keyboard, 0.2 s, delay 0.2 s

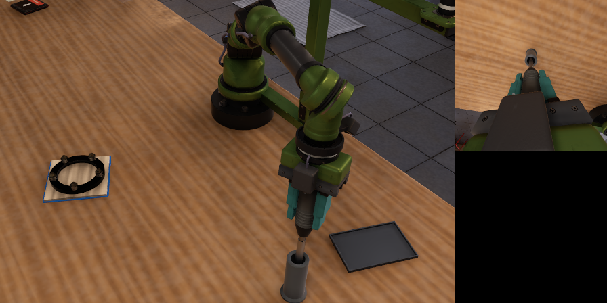R 126 603 580, -5 100 -7, -85 0 53, 34. Camera 802, 0 63 78, 100 0 0

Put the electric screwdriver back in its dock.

> a1 f17 s2 i1 l1 x34
